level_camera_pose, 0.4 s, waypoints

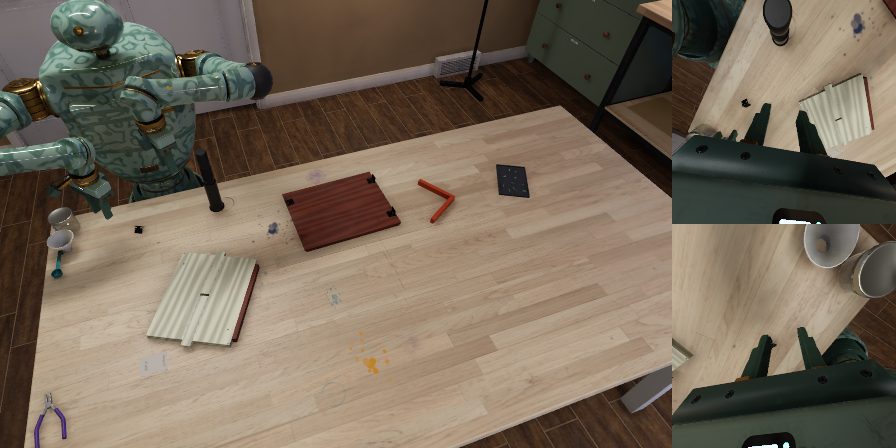R -683 919 883, -6 100 -3, -88 -4 47, 38. L -456 772 909, 1 100 -1, 68 -1 -74, 36. Base. Camera 1030, -1 74 67, 100 1 0
R329730471494600497412496547038 L386693477501600499568499426036 B500500500

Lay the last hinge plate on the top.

R346745480500600500401500513038 L392695479500600500575500434036
